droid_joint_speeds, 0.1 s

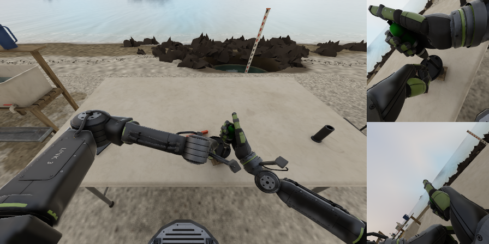R joints 3 57 -37 128 91 24 40, 417 -119 231, 32 93 18, 92 -35 17, 0, tips 65 95 80, 22 45 80, 5 36 70, -11 33 67, -29 47 75. L joints 79 10 -95 115 41 -80 80, 373 -100 97, 0 0 -100, -87 50 0, 0, tips 33 -78 94, 29 -110 121, 6 -41 64, -10 -38 59, -22 -38 54. Torso joints 369. Base. Head 0 45. Camera 103 -2 580, 71 0 -71, 0 -100 0

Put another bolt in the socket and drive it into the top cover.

[0.01, 0.02, 0.04, 0.06, 0.15, -0.02, -0.13, 1.00, 0.000, 0.000, 0.000, 0.000, 0.000, 0.000, 0.000, 0.000, 0.000, 0.000, 0.000, 0.000, 0.000, 0.000, 0.000, 0.00, 0.00, 0.00, 0.01, 0.00, 0.00, 0.00, 1.00, 0.000, 0.000, 0.000, 0.000, 0.000, 0.000, 0.000, 0.000, 0.000, 0.000, 0.000, 0.000, 0.000, 0.000, 0.000, 0.000, 0.000, 0.000, 0.00, 0.00, 0.00]
